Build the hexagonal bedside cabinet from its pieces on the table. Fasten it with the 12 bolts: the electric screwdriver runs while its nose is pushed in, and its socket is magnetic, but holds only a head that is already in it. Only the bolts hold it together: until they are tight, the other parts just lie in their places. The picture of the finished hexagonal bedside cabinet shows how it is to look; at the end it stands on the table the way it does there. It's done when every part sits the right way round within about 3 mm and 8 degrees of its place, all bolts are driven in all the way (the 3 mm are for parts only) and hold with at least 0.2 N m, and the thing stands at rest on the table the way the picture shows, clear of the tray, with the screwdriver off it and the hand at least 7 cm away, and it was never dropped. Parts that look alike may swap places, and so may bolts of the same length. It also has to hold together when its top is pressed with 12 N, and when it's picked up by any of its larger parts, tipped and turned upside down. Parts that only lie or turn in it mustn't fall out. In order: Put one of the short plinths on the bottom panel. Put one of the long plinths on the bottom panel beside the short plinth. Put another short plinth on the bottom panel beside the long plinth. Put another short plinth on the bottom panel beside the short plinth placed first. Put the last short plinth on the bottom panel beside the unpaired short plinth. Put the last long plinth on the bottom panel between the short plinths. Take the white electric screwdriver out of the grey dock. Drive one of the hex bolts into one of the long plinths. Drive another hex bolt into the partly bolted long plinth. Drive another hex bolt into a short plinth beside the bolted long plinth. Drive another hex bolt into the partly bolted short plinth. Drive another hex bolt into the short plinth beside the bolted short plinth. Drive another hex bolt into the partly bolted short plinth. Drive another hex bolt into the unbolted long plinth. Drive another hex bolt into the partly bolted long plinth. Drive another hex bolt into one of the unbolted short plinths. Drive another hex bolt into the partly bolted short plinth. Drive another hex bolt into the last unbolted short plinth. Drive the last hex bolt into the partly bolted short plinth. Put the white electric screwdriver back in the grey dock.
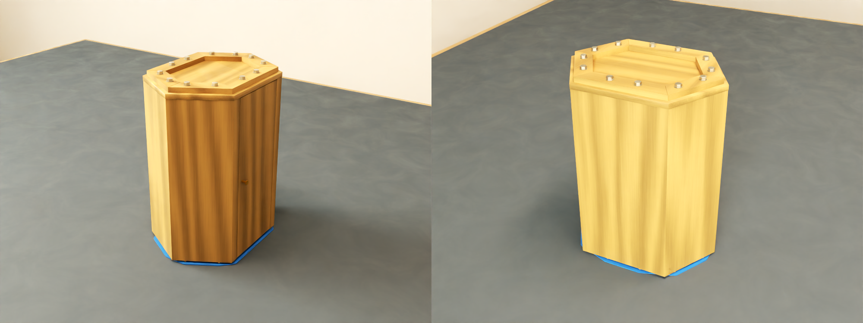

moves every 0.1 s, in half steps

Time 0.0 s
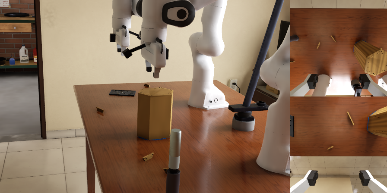C517 R474581680499600500525500403080e576492730 L508578572500600501475499597080e623492567

hold
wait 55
R498506502 L502508498
R495516509500502500460 L506518495500502500460
R490534517500510500460 L511536489500506500460
R482552526500520500460 L514552482500510500460
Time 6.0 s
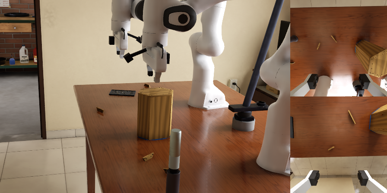C517 R472585683499600500520500402067e575492730 L510584571500600501478499597072e623492567

R477572532500532500460 L522572478500514500500
R472582539500542500466 L527586473500520500461
R470590545500548500500 L529594471500524500500
R469594549500548500500 L527598469500524500500
R469596551500548502500 L525598467500524502500
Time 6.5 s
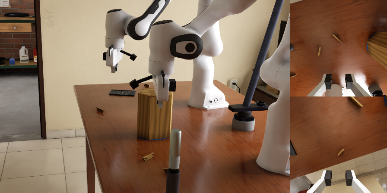C517 R464608694500600500481500402026e561495727 L516607563501600501497499600026e617493564

R469598549500548502500 L523600466500524502500
R470598545500548502500 L525602467498524502500
R472600543500548502500 L527606471498522500500
R476600539500548502500 L524602476500522500500
R481598534500546500500 L520596482500522500500
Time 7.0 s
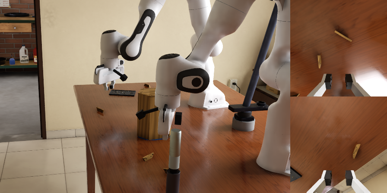C517 R457634705500600500440500420026e541503724 L522634555501600500519499598026e600496557

R486588521500536500500 L515582486500518502500
R491574513500524502500 L511570491500512502500
R496552504500512502500 L503550494
R498532500 L502532498
R498514498 L500514498
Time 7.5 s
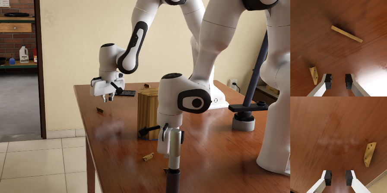C517 R456649707500600500428500430026e529511722 L524648554500600500526500596026e585503551

hold
hold
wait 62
R498496498
R497490494
R492484481
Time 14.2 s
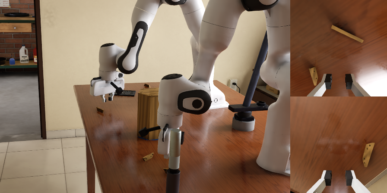C517 R455648707499600500428500430026e529511721 L524648553500600500526500597026e585503551

R486484463500502500500
R479488448500504500500
R474494442500504500500
R477506452
R484518465500502500500
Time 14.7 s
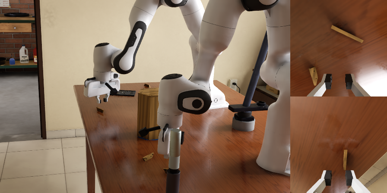C517 R450647694500600501427500432026e528513717 L524648554500600500526500597026e585503551

R492528481
R497536490
R502534500
R505526506
R507514507
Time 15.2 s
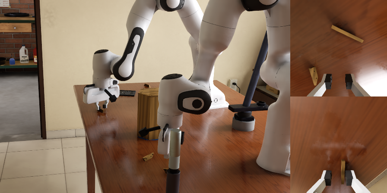C517 R450654693500600500426500433026e524518714 L524648553500600500526500597026e585503551

R509506509
R509500507
R507498507
hold
R500500498
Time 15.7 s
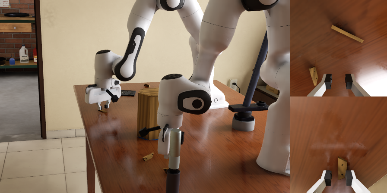C517 R451655694499600500426500432026e524518715 L524648553500600500526500597026e585503551

R495502492
R493502491
R493502493
hold
R500500500
hold
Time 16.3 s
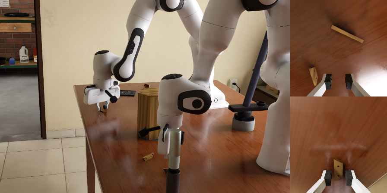C517 R450655693500600500426500432026e523519714 L524648554500600500526500597026e585503551

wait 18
R500502500
R500504500
R500506500
R498506500500498500500
R500506500
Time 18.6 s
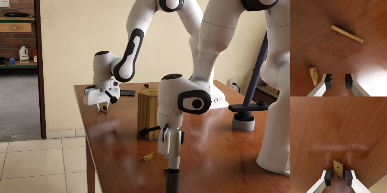C517 R450656693499600500426500432026e523519714 L524648554500600500526500597026e585503551

R500504502
hold
hold
R500500500500500500474
hold
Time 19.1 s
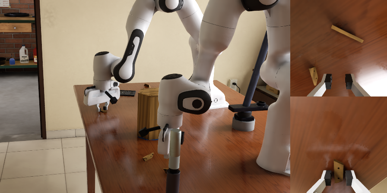C517 R450656693499600500427500432026e523519714 L524648554500600500526500597026e585503551

hold
hold
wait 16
R500498500
R500490500
R502476498500498500500
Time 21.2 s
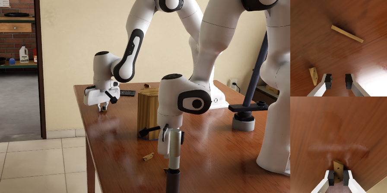C517 R450656693500600500427500432016e523519714 L524648554500600500526500597026e585503551

R506454495500492500500
R511436487500480500500
R519420474500460500500
R530414459500444500500
R537414446500436500500
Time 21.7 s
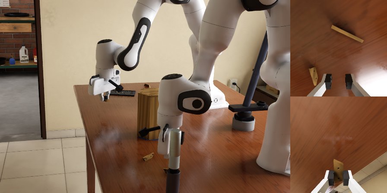C517 R454639688498600500448499414016e534508717 L524648553500600500526500597026e585503551

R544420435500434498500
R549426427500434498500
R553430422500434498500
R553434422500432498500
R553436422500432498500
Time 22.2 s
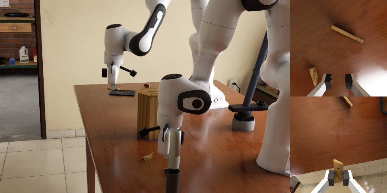C517 R467619669499600500507500400016e549500719 L524648554500600500526500597026e585503551

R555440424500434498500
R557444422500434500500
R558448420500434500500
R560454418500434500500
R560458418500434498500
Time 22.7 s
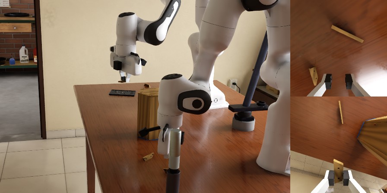C517 R482605649499600500564500423009e560496718 L524648553500600500526500597026e585503551

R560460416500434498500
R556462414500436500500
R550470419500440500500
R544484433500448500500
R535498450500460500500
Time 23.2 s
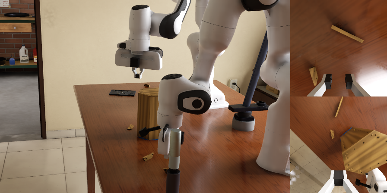C517 R496596628499600500596501471000e562497715 L524648554500600500526500597026e585503551

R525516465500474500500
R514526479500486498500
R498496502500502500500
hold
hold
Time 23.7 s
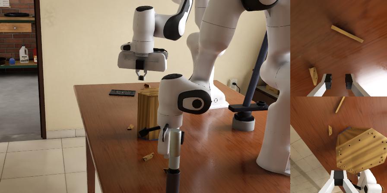C517 R498596624498600500598501481000e561497713 L524648553500600500526500597026e585503551

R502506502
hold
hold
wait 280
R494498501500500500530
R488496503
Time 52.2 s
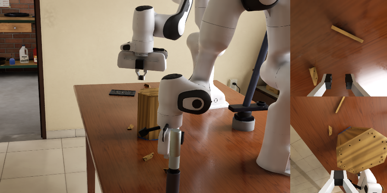C517 R498597624499600500598501480000e561497713 L524648554500600500526500597026e585503551

R474496505498492498500
R456500504494480497500
R438508506490468497500
R429516509487458495500
R427526517485452493500
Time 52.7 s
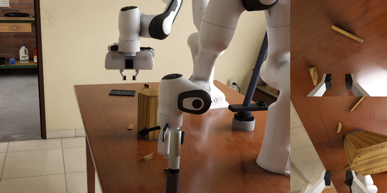C517 R484599626504600493600497507030e554499712 L524648553500600500526500597026e585503551

R436538526485452493500
R453550533485452493500
R470562537485452493500
R488576539487448493500
R506584540487444495500
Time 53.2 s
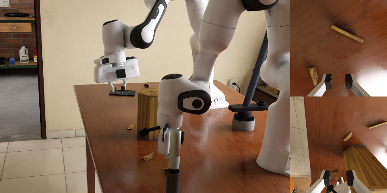C517 R475615635515598486585494553030e542504713 L524648554500600500526500597026e585503551

R522590538485440493500
R534590537487440493500
R545590532489440493500
R551584525489442495500
R548574519492450497500
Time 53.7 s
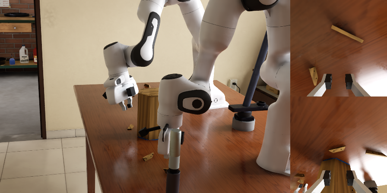C517 R485638643528595487544499590030e532511715 L524648554500600500526500597026e585503551

R541558510494464499500
R533540505498478498500
R522524502
R512512499
hold
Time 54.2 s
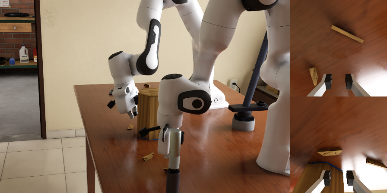C517 R492646644531595490531500595030e528514715 L524648554500600500526500597026e585503551

hold
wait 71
R502502500
R504508498
R508516497500498500500
R510524495
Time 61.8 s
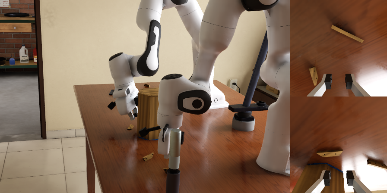C517 R492647644531595490531500595030e527515714 L524648554500600500526500597026e585503551

R512530495500498500500
R512530495
R510524497
R504518500
R500514500
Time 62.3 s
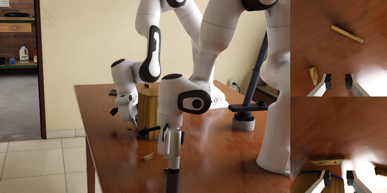C517 R495654643531595490530500595030e524519712 L524648554500600500526500597026e585503551

R498510500
R498506502500498500500
R494504503
R490502503
R488500505
